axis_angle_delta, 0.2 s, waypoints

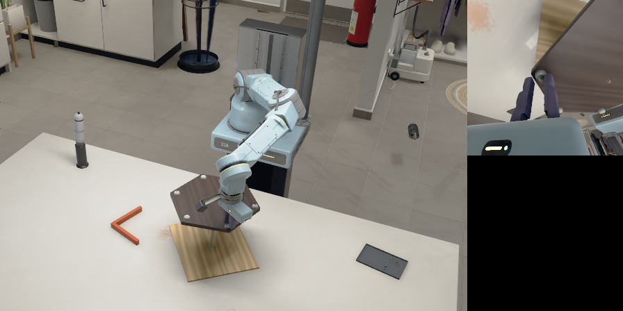R 694 160 220, -4 -6 -100, -46 -89 7, 18. Base. Camera 1850 564 1266, -79 -27 -56, -36 93 6

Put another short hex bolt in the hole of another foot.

position: -0.1 -0.1 0.1; gripper: 1.9
